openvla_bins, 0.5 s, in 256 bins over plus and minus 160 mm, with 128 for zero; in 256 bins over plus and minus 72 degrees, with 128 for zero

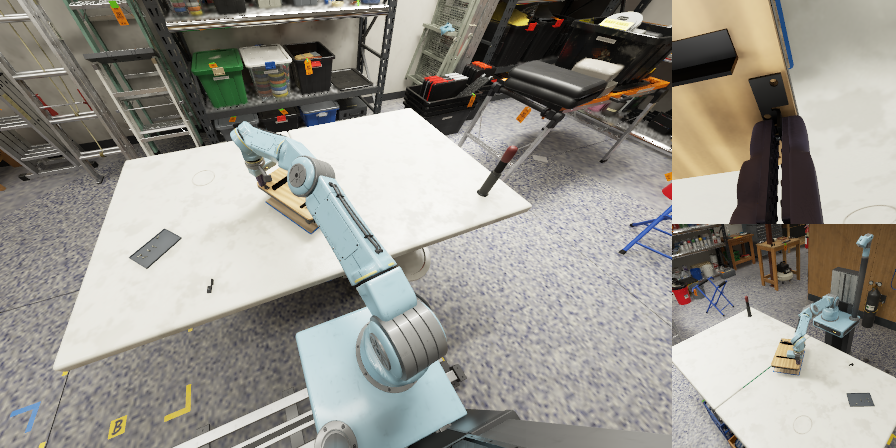R -294 -163 886, -2 61 79, -64 60 -48, 4. Base. Camera 707, 0 -62 -78

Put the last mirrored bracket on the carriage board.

129 130 130 128 127 127 63 128 128 128
